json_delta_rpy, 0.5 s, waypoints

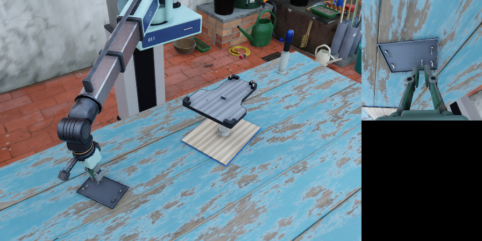R 615 -557 52, -6 13 -99, -89 -45 0, 12. Base. Camera 1348 -706 878, -63 42 -65, 55 83 0

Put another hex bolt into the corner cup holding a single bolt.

{"arm": {"position": {"x": -9.6, "y": 17.9, "z": -27.5}, "rotation": {"roll": 0.0, "pitch": 0.0, "yaw": -0.4}}}
